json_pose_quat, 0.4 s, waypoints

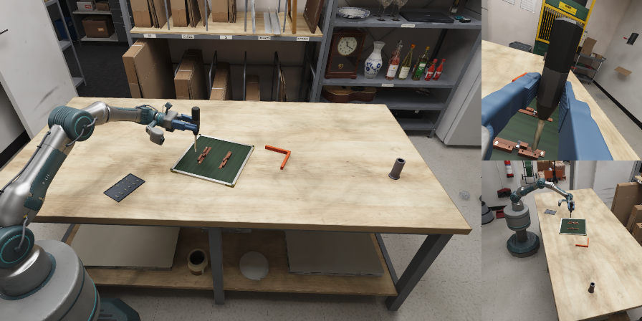R 632 -483 201, -24 -97 -8, -97 24 2, 33. Base. Camera -473 -708 926, 77 2 -63, 3 -100 1
{"arm": {"position": [0.632, -0.483, 0.201], "rotation": [0.540, 0.459, -0.572, 0.413], "gripper": 0.033}, "base": [0.000, 0.000, 0.000]}

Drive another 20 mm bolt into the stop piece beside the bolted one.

{"arm": {"position": [0.649, -0.495, 0.187], "rotation": [0.552, 0.447, -0.541, 0.450], "gripper": 0.001}}
